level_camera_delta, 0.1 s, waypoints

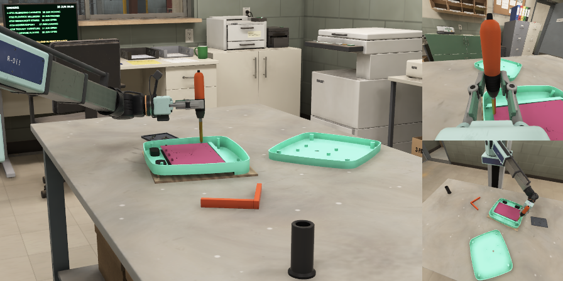R -42 324 1830, 100 -1 6, 6 -10 -99, 29. Base. Camera 473, 0 23 97, 100 1 0

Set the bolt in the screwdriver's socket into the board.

R500503499501500502471 B500500501
